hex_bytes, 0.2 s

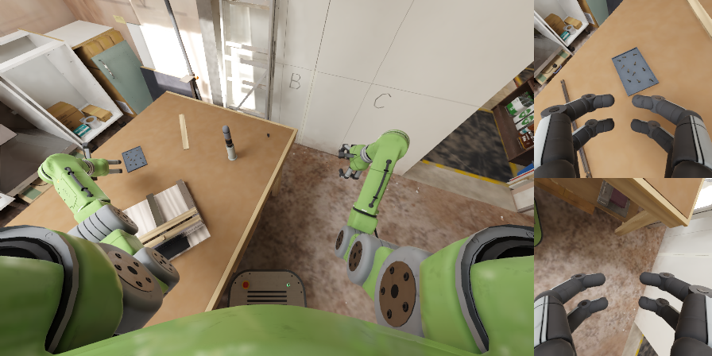R 322 627 459, -14 91 40, 2 -40 92, 42, tips 18 -29 131, 18 29 131, -18 28 130, -18 -28 130. L -677 646 460, -26 77 59, 97 19 18, 21, tips 18 18 131, 18 -18 131, -18 -19 131, -18 19 130. Base. Head 0 58. Camera 1529, 0 85 53, 100 0 0

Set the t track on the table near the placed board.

800800800800800800AAD80080080080080080080080080080080080064269380F89B82E657D5C800800800800800800800800800800800800800800800800800
